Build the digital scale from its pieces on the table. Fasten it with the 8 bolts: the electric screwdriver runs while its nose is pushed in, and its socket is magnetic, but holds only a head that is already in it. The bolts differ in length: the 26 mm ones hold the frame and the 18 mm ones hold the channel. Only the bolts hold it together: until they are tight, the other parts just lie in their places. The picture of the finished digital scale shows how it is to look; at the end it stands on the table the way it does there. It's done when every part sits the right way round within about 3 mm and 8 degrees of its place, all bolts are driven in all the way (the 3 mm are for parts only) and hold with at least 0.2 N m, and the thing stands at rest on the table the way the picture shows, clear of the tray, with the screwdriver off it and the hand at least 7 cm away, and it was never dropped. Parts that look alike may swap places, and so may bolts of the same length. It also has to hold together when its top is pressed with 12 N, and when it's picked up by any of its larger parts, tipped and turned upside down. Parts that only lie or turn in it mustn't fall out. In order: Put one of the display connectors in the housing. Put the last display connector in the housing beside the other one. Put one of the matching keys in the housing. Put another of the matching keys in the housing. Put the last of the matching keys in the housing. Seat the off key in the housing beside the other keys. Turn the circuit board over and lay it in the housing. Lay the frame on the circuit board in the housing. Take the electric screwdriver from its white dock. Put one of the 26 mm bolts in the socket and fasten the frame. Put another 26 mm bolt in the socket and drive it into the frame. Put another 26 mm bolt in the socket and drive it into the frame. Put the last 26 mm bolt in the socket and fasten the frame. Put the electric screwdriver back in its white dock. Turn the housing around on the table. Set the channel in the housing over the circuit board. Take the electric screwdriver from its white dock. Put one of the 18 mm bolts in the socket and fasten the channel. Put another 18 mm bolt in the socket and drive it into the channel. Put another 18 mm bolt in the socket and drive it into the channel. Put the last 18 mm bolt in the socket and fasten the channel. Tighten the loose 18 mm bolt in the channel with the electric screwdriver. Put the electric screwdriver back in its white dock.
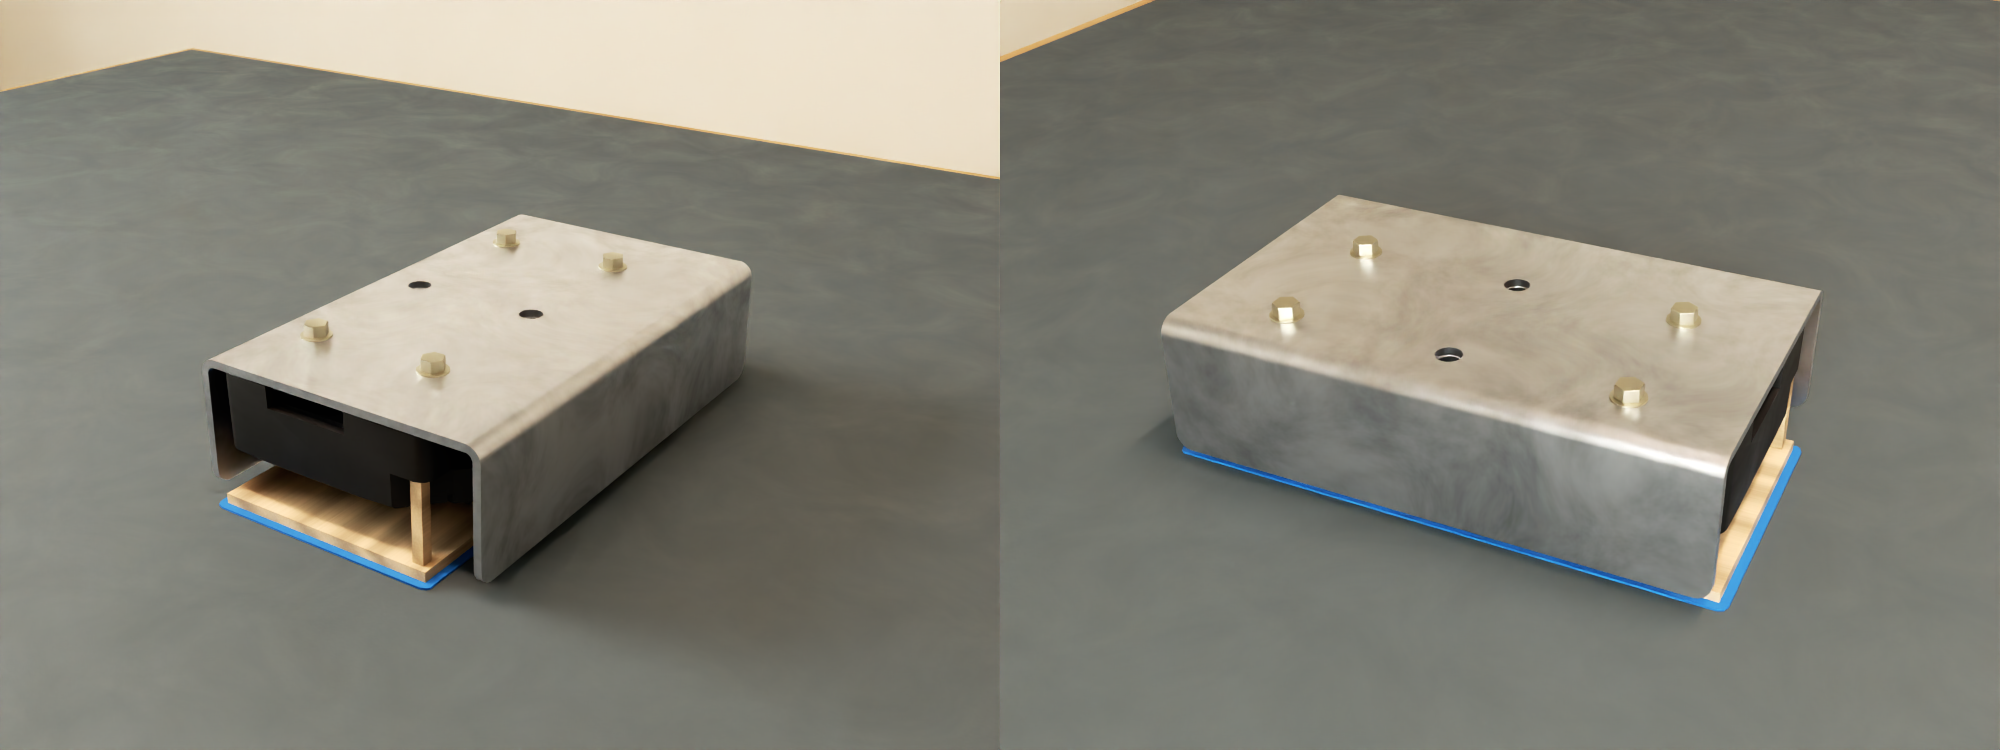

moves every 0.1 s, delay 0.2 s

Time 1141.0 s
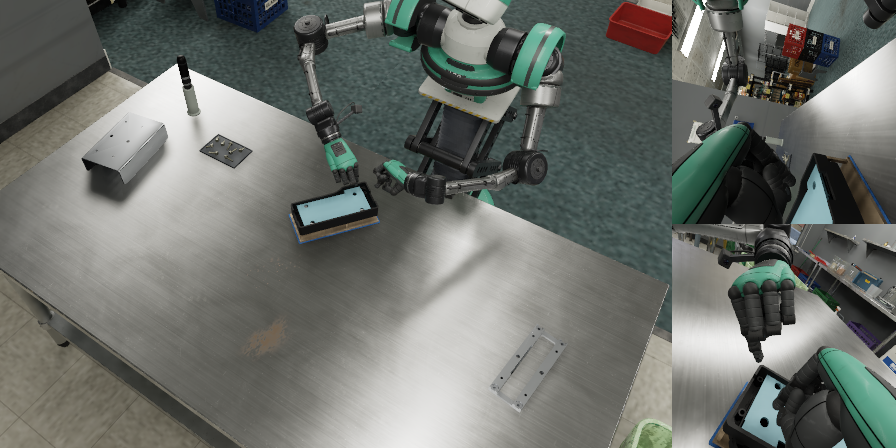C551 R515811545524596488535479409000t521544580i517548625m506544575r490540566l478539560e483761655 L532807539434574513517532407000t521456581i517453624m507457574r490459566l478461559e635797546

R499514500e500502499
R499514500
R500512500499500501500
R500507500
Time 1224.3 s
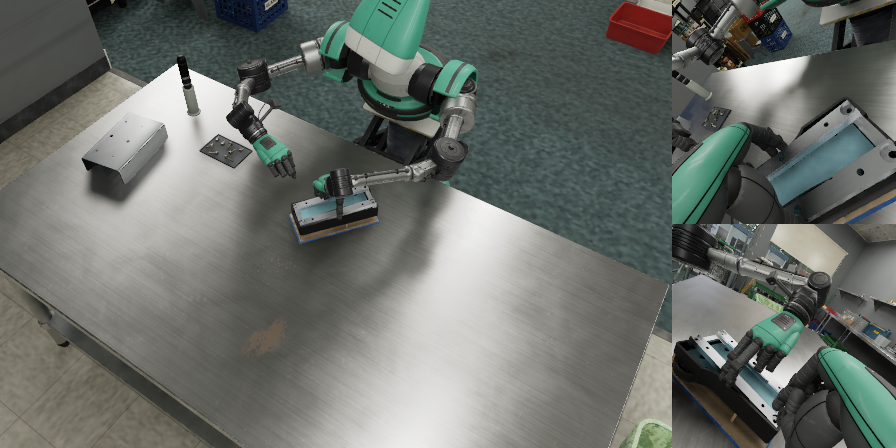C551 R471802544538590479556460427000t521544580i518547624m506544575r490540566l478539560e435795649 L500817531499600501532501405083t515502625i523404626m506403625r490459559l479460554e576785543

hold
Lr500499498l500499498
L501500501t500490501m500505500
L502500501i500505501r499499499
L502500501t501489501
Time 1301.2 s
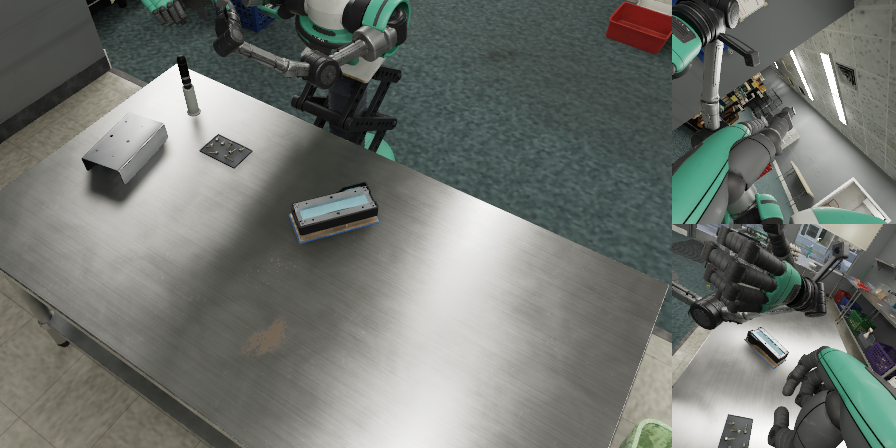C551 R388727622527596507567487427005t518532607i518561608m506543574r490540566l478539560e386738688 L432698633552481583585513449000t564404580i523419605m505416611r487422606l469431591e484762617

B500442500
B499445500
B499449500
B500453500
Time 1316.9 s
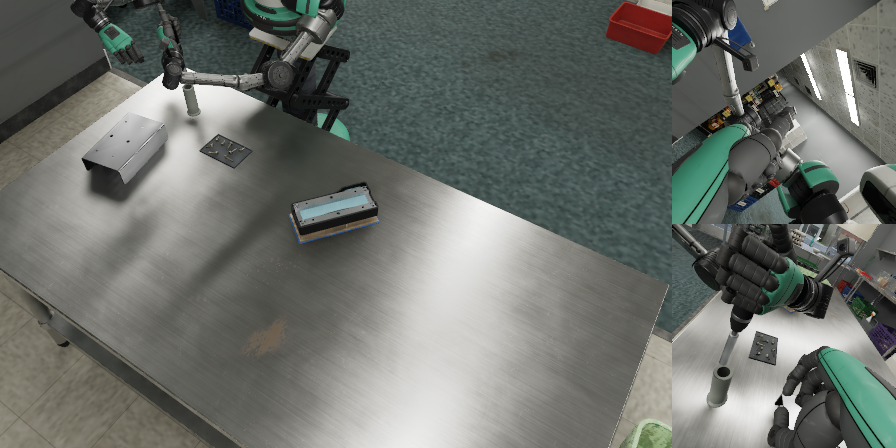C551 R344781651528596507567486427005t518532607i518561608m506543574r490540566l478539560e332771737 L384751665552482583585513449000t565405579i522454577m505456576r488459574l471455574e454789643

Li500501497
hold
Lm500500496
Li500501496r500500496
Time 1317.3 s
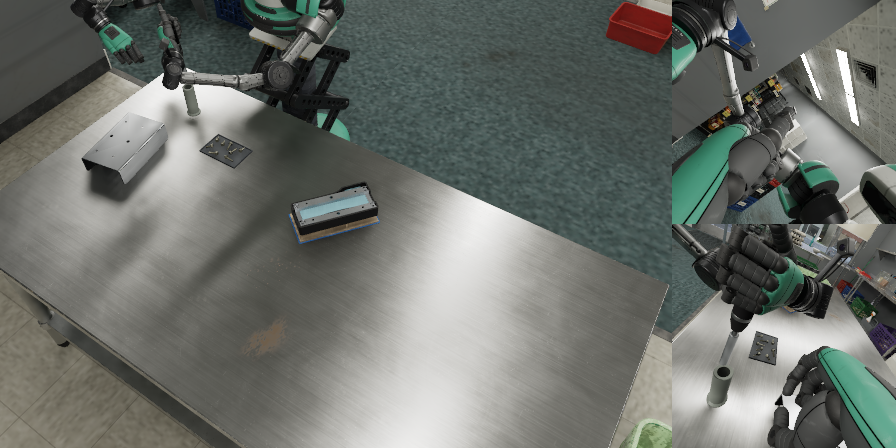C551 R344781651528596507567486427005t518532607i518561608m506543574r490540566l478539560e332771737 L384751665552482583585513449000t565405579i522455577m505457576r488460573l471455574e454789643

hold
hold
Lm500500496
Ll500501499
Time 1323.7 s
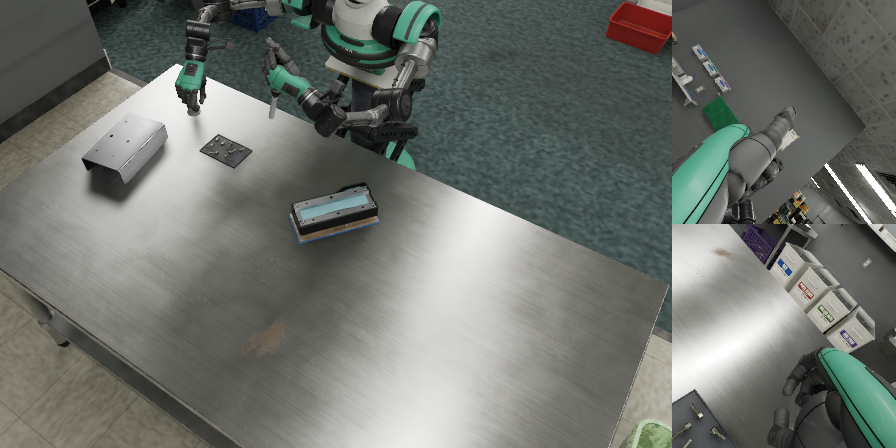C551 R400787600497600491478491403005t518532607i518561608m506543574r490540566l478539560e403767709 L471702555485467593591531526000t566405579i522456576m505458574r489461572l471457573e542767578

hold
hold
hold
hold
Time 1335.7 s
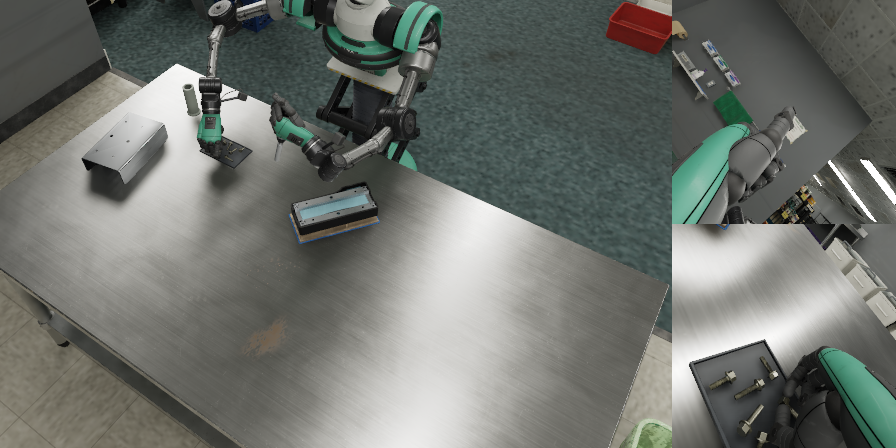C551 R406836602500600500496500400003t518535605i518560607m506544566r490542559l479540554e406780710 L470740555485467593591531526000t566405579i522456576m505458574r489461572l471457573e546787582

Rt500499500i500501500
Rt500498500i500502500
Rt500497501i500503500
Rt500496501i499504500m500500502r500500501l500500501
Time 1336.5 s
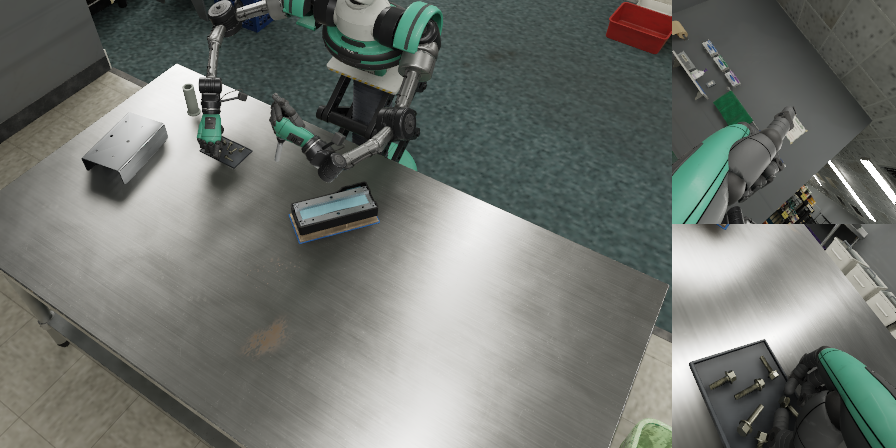C551 R406836602500600500496500400009t517530606i518564607m506544570r490541561l478540555e406780710 L470740555485467593591531526000t566405579i522456576m505458574r489461572l471457573e546787582

R498487501t500502500i500499500m500500502r500499504l501499503
R493485501500499500500t500504499i500497499r500499502
R489484500500498500500t501509497i502492497m500500498r500500499l501499500
R488484500500497500500t501513494i502488494m500500497r500500497l500500497
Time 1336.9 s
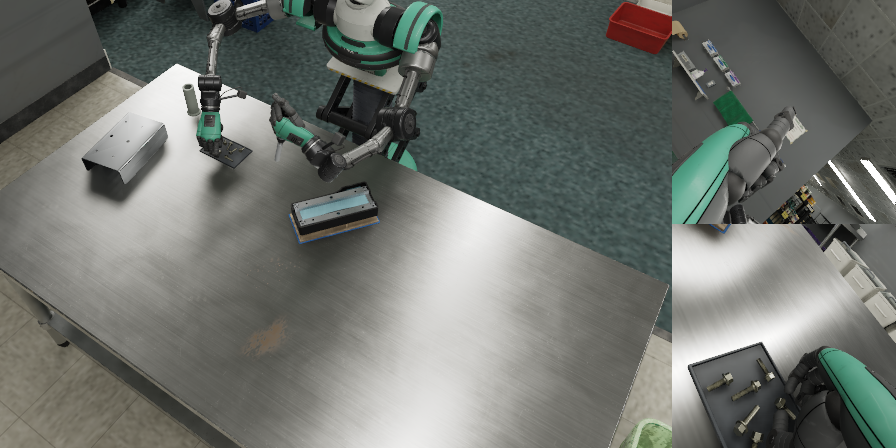C551 R405832602500600500496500400009t517530606i518564607m506543573r490541565l479540558e406778711 L470740555485467593591531526000t566405579i522456576m505458574r489461572l471457573e546787582

R490487500t501511495i502490495m500500497r500500497
R495493501500499500500t499495503i499505504m500500503r500499503l500500502
R499498501t499491503m500500502r500500502l500500502
Rt499492504m500500502r500500502
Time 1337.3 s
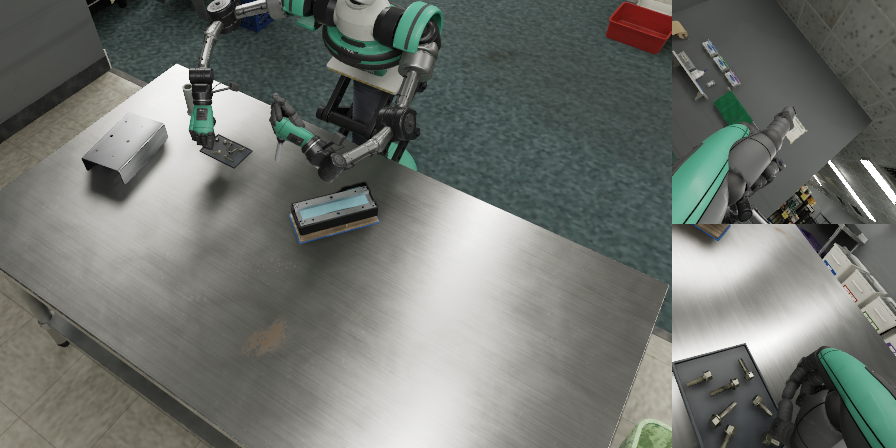C551 R400827602500600500500500400000t518541602i520554603m506543571r490540562l479540556e406777710 L470740555485467593591531526000t566405579i522456576m505458574r489461572l471457573e546787582

Rm500500501r500500501l500500501
hold
hold
hold
hold
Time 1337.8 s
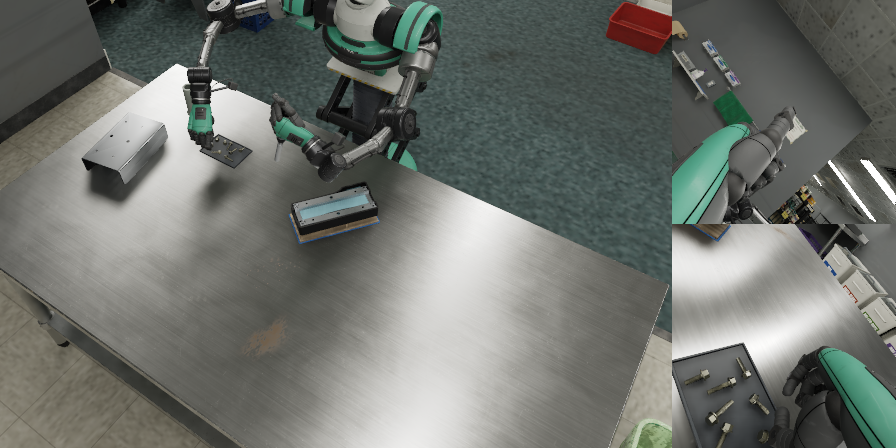C551 R400827602500600500500500400005t517532607i518562608m506543574r490540566l479539559e406777710 L470740555485467593591531526000t566405579i522456576m505458574r489461572l471457573e546787582

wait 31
R501501500500501500500
R503506500497504500500
R505511501495506500500
R506515502495506500500
R505516502495505501500
R504515501497503500500
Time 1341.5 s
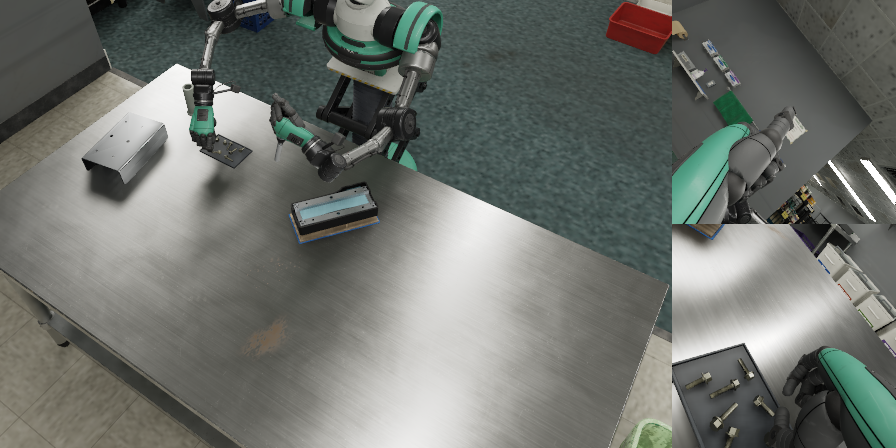C551 R402830602500600495494495400005t517532607i518562608m506543574r490540566l479539559e406778713 L470740555485467593591531526000t566405579i522456576m505458574r489461572l471457573e546787582

R503511500499501500500
R501506500
hold
hold
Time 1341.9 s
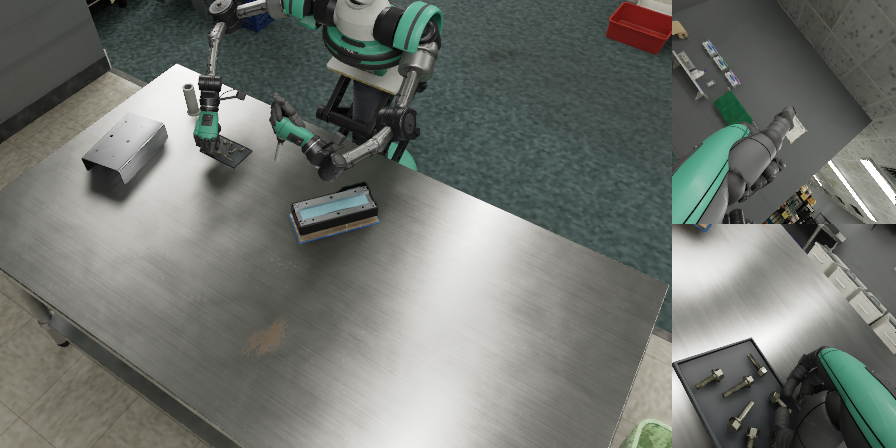C551 R403836602499600492490492401005t517532607i518562608m506543574r490540566l479539559e407780714 L470740555485467593591531526000t566405579i522456576m505458574r489461572l471457573e546787582

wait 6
R500500500
R500501500499501500500
R500502500
R501502500500500500500
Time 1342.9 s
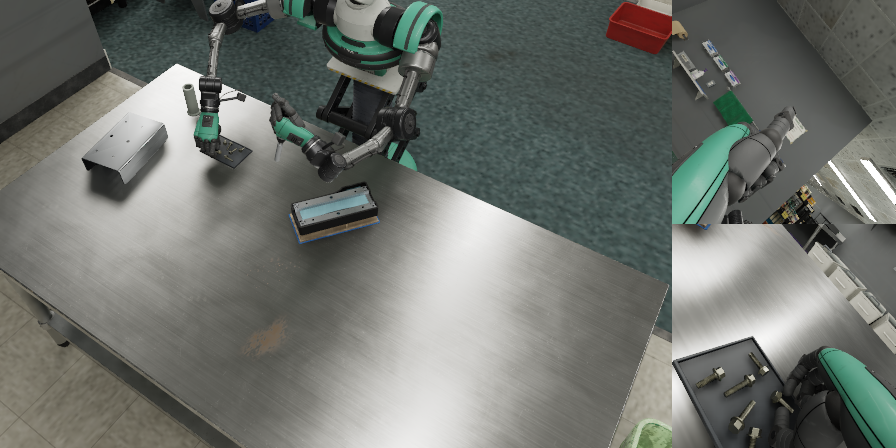C551 R403837602499600491489491401005t517532607i518562608m506543574r490540566l479539559e407780714 L470740555485467593591531526000t566405579i522456576m505458574r489461572l471457573e546787582

R501502500
R500499500
hold
hold
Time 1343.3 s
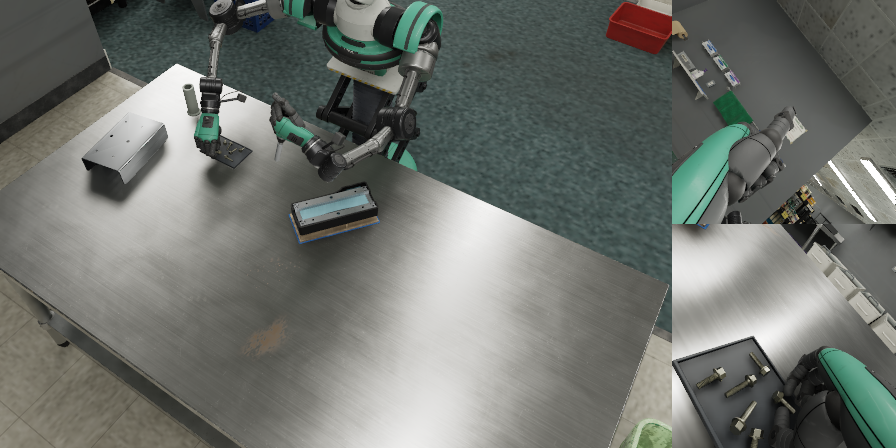C551 R403837602499600491489491401005t517533606i518562608m506543574r490540566l479539559e407780714 L470740555485467593591531526000t566405579i522456576m505458574r489461572l471457573e546787582

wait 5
R501501501t500501499i500499499
R501503501t501504498i501496498m500500499r500500499l500500499
R500504501t501507497i501493497m500500497r500500497l500500497
Rt502511495i502490495
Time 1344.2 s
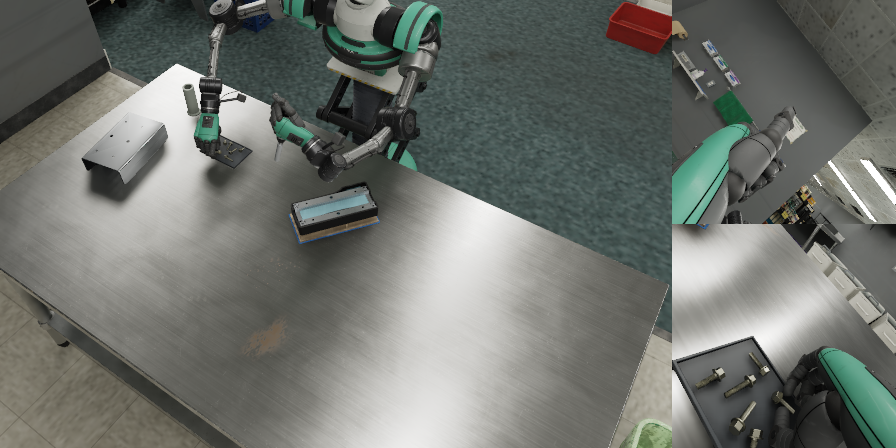C551 R403837602499600491489491401004t517533606i518561607m506543574r490540566l479539559e407780714 L470740555485467593591531526000t566405579i522456576m505458574r489461572l471457573e546787582

R500503501t502512495i502490495m500500497r500500497l501501497
Rt501506498i501495498m500500497r500500497
Rt501509496i501491496m500500497l501501498
Rt501510495i501489494m500500497r500500497l500500498
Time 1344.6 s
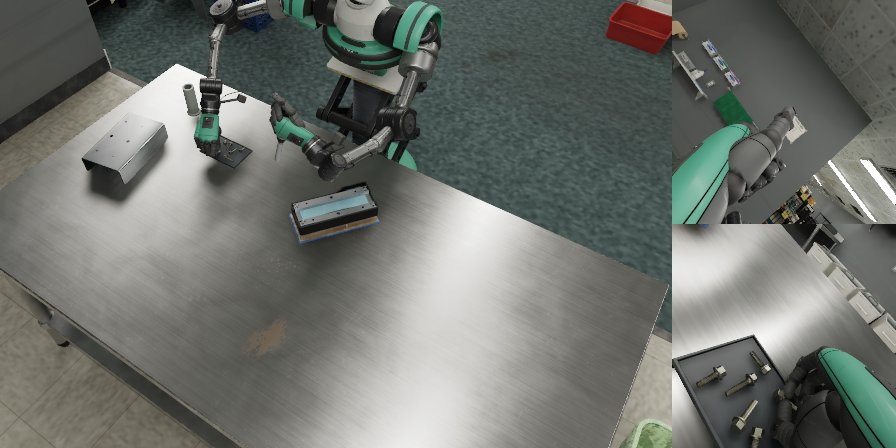C551 R403838602499600491489491401000t519540603i520556605m507543570r491540562l479540556e407780714 L470740555485467593591531526000t566405579i522456576m505458574r489461572l471457573e546787582

Rt501512494i501487493m500500497l500500498
Ri502486493m500500497r499501497l500500498
Rt501510495i502488494m500500497l500501498
Rm500501498
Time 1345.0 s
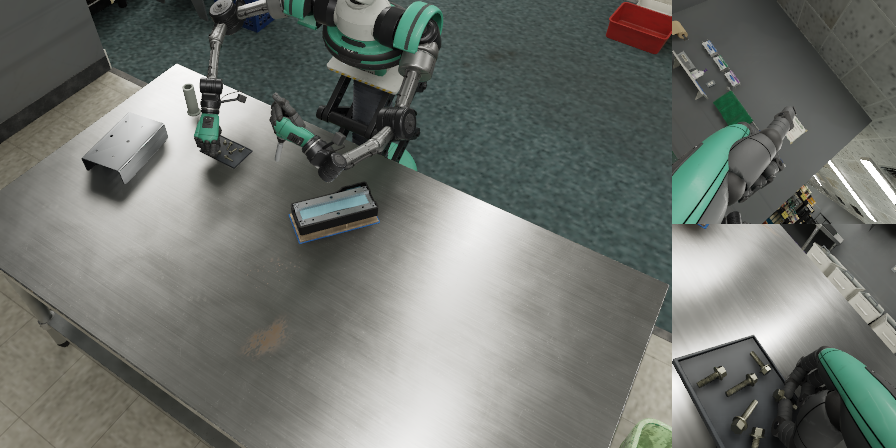C551 R403837602499600490489490401000t518541604i520556606m507543566r491540559l479540553e407780714 L470740555485467593591531526000t566405579i522456576m505458574r489461572l471457573e546787582

Rr500502499
Rt502510495
hold
hold
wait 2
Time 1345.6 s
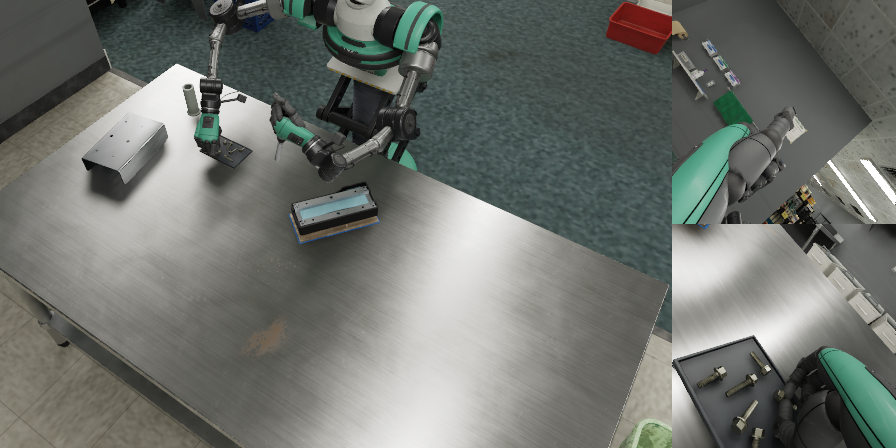C551 R403837602499600491489490401000t518541604i519555606m507544564r490542557l479541551e407780714 L470740555485467593591531526000t566405579i522456576m505458574r489461572l471457573e546787582

hold
hold
hold
hold
hold
hold
Ri503488493
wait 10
Rt502509496
hold
Ri503488492
Rt501508496i502489493
Rt501506498i502492495m500500501l500500501
Rt501503499i501493496m500500502r500500501
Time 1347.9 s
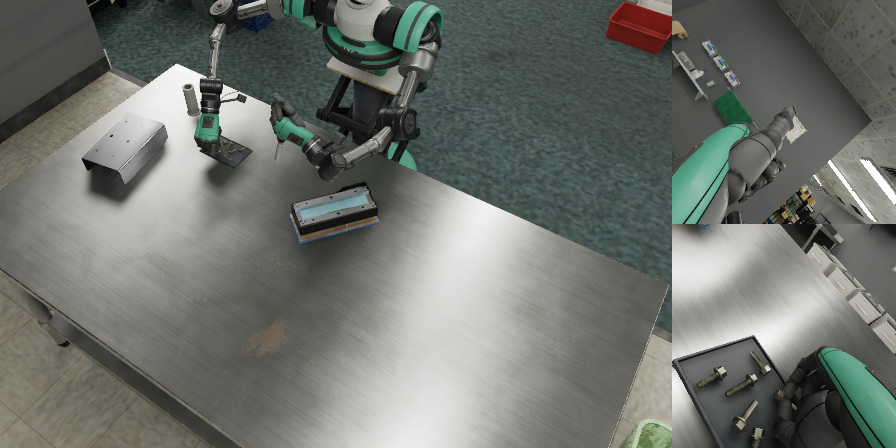C551 R403837602499600491489490401000t518540604i519555606m507544564r490542557l479541551e407780714 L470740555485467593591531526000t566405579i522456576m505458574r489461572l471457573e546787582

Rr500500502l500499502
Ri500494496m500500502r500499502
Rt501500501i501497498m500500502r500499502l501499502
Ri501498499m500500503r500499502
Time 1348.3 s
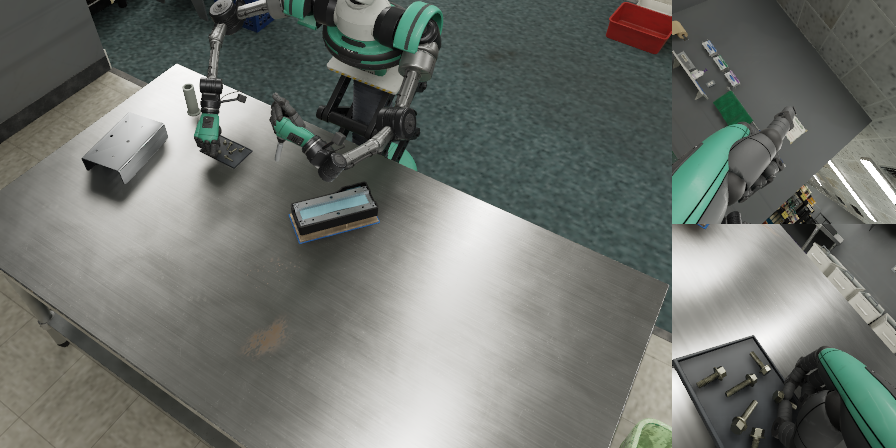C551 R403837602499600491489490401000t518539604i519555606m507544566r490542558l478541553e407780714 L470740555485467593591531526000t566405579i522456576m505458574r489461572l471457573e546787582

Rr500500502l501500502
R501502501i500497499
R501494500t500502500i500496498r500500501l500500501
R502485499501500499500t500503500
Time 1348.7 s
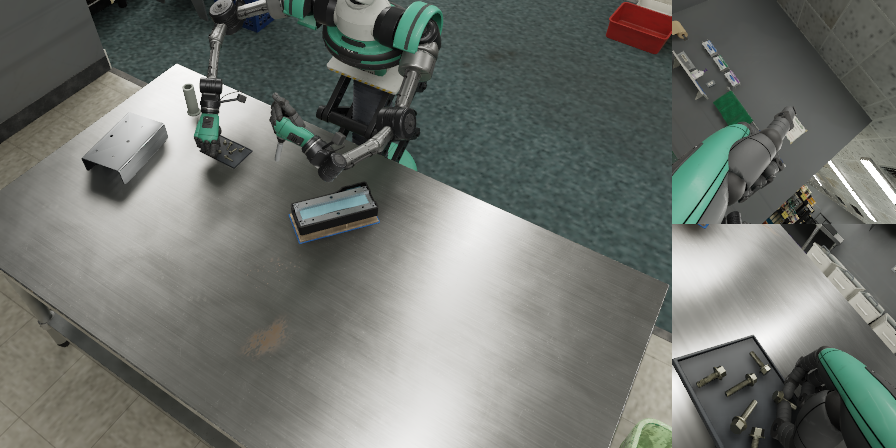C551 R403837602499600491489491401000t518539605i520555606m507544568r490541561l479540555e407780714 L470740555485467593591531526000t566405579i522456576m505458574r489461572l471457573e546787582

R505478495500501496500t501505498i501495497
R510477491500503491500t501506497i501494497r500500499l500500499
R518479483502505484500t501507497m500500499
R525480475502506477500i501493496
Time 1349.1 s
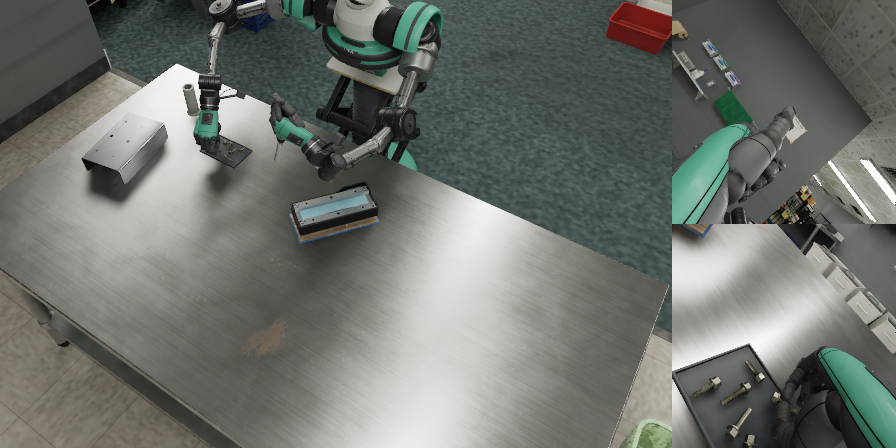C551 R405831600503600491488492401000t518539606i519555606m507544569r490541561l479540556e406779712 L470740555485467593591531526000t566405579i522456576m505458574r489461572l471457573e546787582

R530483471502507474500t501508496r500500499
R530485470502507474500t501509495i502492495m500500499
R530487471502507473500i502491495l500501499
R530487471502508473500t501510495m500500499r500501499e506508472
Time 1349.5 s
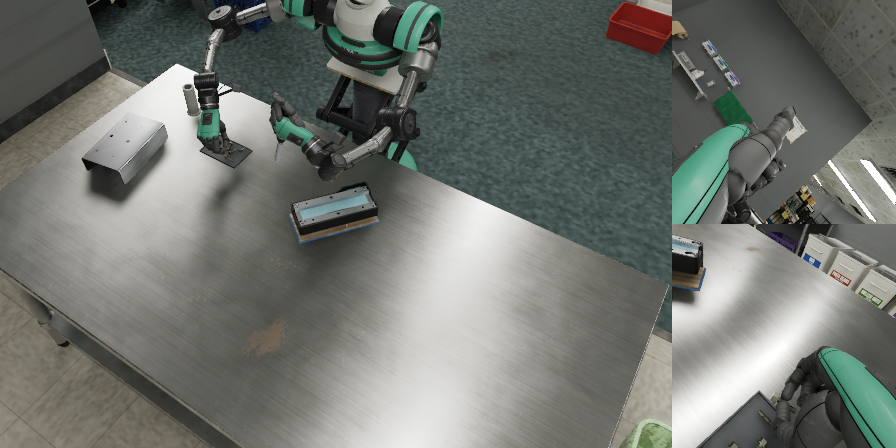C551 R417823590536593493477502403000t518539606i519555606m507544568r490541560l479540555e408783700 L470740555485467593591531526000t566405579i522456576m505458574r489461572l471457573e546787582

R531487472502508474500t501511494i501490494m500500499
R532487473502507474500r500501499l500500499
R531486473502508473500t501512493i501489493m500500499r500500499
R531487472502508473500m500500499
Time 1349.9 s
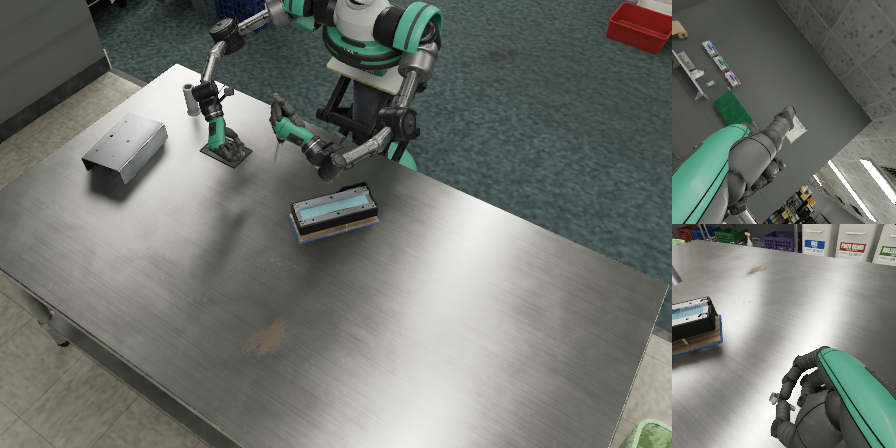C551 R432816577569572491470517406000t518539606i519554607m507544566r490542559l478541554e411787688 L470740555485467593591531526000t566405579i522456576m505458574r489461572l471457573e546787582

R532488471502508474500t501513492i502488492r500500499
R533488471502508474500i501487491m500500499l500500499
R532485473501507475500t502514491r499501499
R530483476501507477500m500501499r499501499l500501499e514508483
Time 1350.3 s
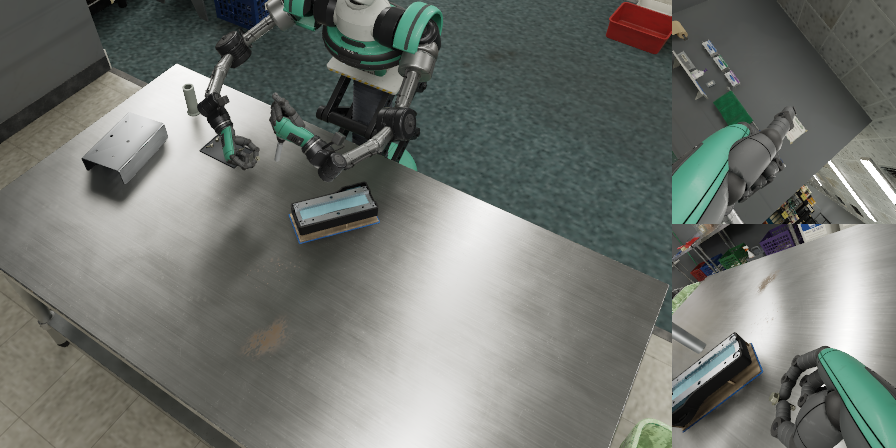C551 R447810564591539484470533411000t518539606i521554607m507544565r490542558l478541553e418793678 L470740555485467593591531526000t566405579i522456576m505458574r489461572l471457573e546787582

R522480483501505485500t502515490i503486490m500501499r500500499
R512479490500502494500t502516490m500500499r500500499
R505487496m500500499r500500499l501500499
R501495499
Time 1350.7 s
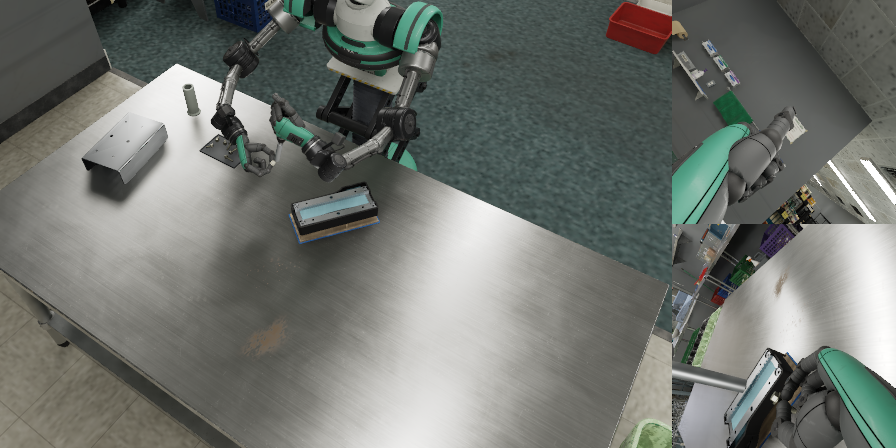C551 R459801555596513477474543414000t518539606i519555607m507545564r490543557l478542552e422794672 L470740555485467593591531526000t566405579i522456576m505458574r489461572l471457573e546787582

R500499501500500500500i503485490m500500499
hold
hold
hold
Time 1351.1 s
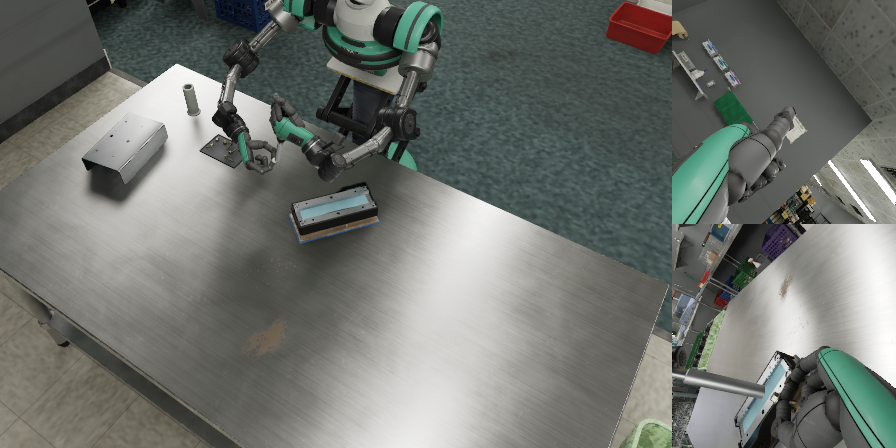C551 R460799554596513477474544414000t518539606i519555607m507545563r490543556l478542551e422794671 L470740555485467593591531526000t566405579i522456576m505458574r489461572l471457573e546787582

hold
hold
hold
hold
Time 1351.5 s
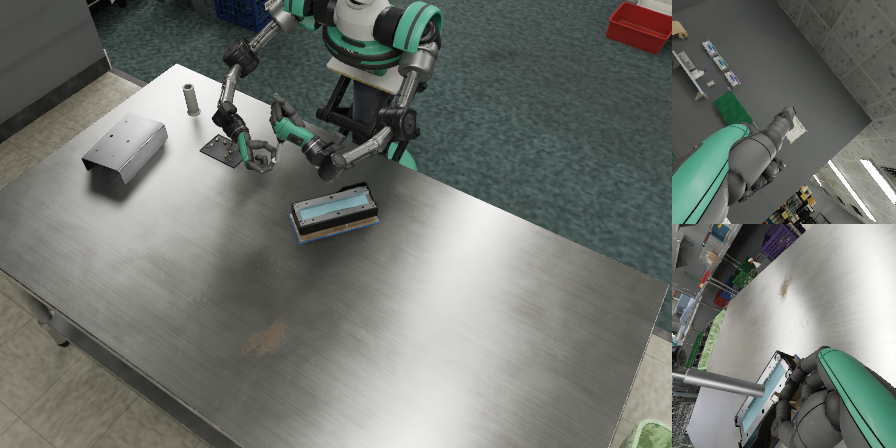C551 R460799554596513477474544414000t518540606i519555607m507545563r490543556l478542551e422794671 L470740555485467593591531526000t566405579i522456576m505458574r489461572l471457573e546787582

hold
hold
hold
hold
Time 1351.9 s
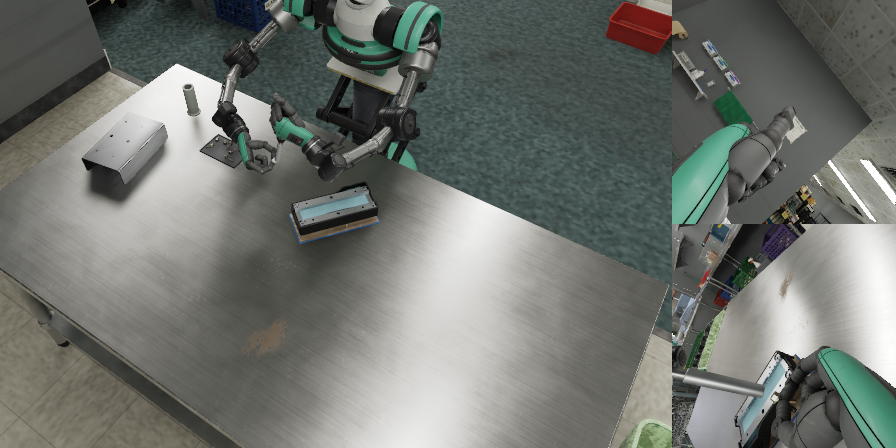C551 R459799554596513477474543414000t518540606i519555608m507545563r490543556l478542551e422794671 L470740555485467593591531526000t566405579i522456576m505458574r489461572l471457573e546787582

hold
hold
hold
hold
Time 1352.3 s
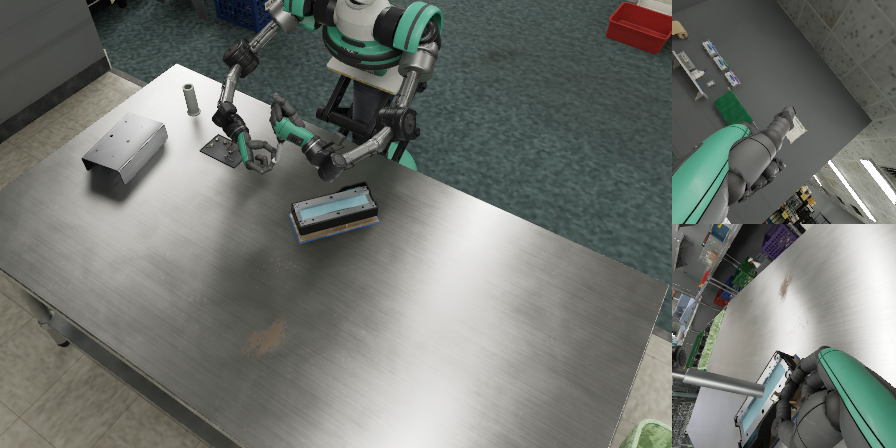C551 R459799554596513477474543414000t518540606i519555608m507545563r490543556l478542551e422794671 L470740555485467593591531526000t566405579i522456576m505458574r489461572l471457573e546787582

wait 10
Ri503485489
hold
hold
hold
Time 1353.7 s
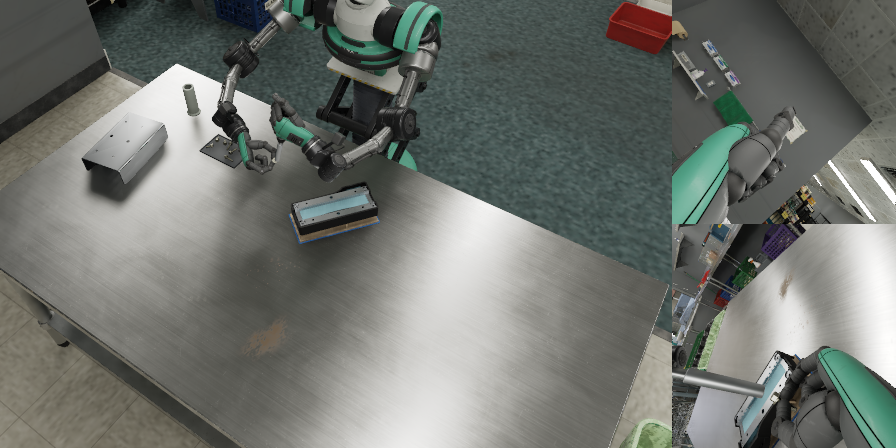C551 R459799554596513477474543414000t518540606i519555608m507545563r490543556l478542551e422794671 L470740555485467593591531526000t566405579i522456576m505458574r489461572l471457573e546787582

R501499499499500500500
R502499496496499500500
R503499494494499501500t502514490
R503498494494498501500
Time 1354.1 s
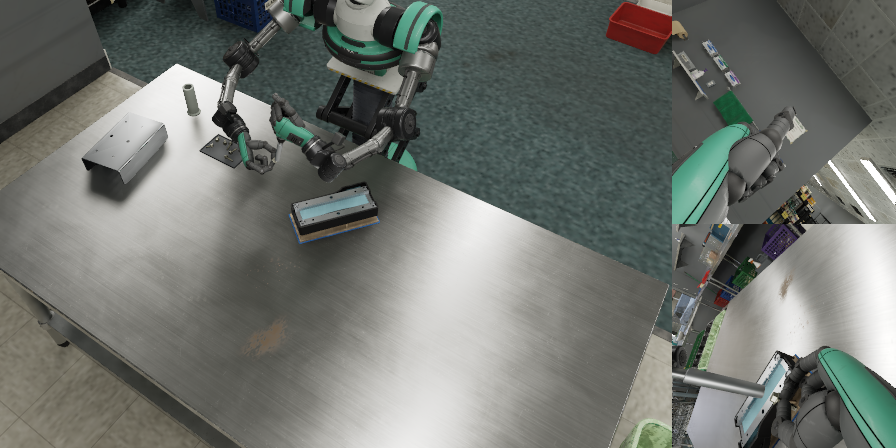C551 R460799554597512477474542413000t518540606i520555608m507545563r490543556l478542551e423795671 L470740555485467593591531526000t566405579i522456576m505458574r489461572l471457573e546787582

R502497495495498500500
R501496497
R501496499
R501496500
